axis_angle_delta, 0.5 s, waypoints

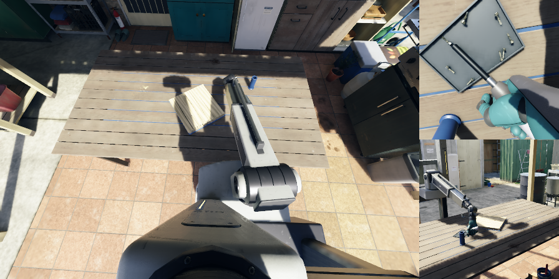R 772 -36 30, 64 -69 -35, -11 37 -92, 0, tips 36 64 102, 19 32 74, 5 29 74, -8 26 69, -20 27 70. Base. Camera 10 173 884, 36 1 -93, 3 -100 0

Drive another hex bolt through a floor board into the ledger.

position: 0.0 -0.1 -0.3; rotation: 0.73 0.68 0.04 0.3; thumb: -0.1 0.2 -0.1; index: 0.0 -0.1 -0.1; middle: 0.0 0.0 0.0; ring: 0.0 0.3 -1.8; little: 0.1 0.1 -2.2
base: 0.0 0.0 0.0
